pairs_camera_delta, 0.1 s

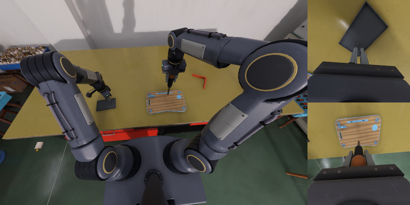R 98 -130 589, 0 51 86, 100 -7 4, 34. L -348 -29 794, 0 51 86, -71 -60 36, 8. Base. Camera 718, 0 -51 -86

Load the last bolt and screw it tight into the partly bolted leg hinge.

R: position x=+0 y=+0 z=-1 grip=-10 | L: position x=+3 y=+7 z=+9 rotation rx=-0.1 ry=+0.7 rz=+1.1 grip=+1 | base forward=+0 left=+0 turn_left=+0.0
